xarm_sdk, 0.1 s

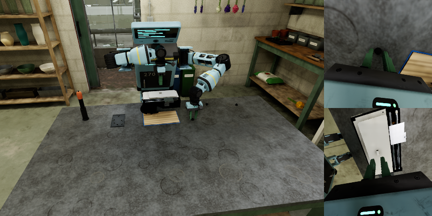R 408 13 1044, 1 0 -100, 100 4 1, 16. L 474 246 785, 0 0 -100, 2 -100 0, 28. Base. Camera 1584 -87 1593, -84 8 -54, 9 100 0
right.set_servo_cartesian([408.1, 13.4, 1044.3, 179.5, 0.0, 92.2])
right.set_gripper_position(125)
left.set_servo_cartesian([474.0, 245.7, 785.2, -179.9, 0.1, 1.3])
left.set_gripper_position(214)
base.move(0.0, 0.0, 0.0)

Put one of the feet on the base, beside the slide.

right.set_servo_cartesian([408.1, 13.4, 1044.3, 179.4, 0.0, 92.2])
left.set_servo_cartesian([474.0, 245.7, 780.2, -179.9, 0.0, 1.2])
base.move(0.0, -0.2, 0.0)
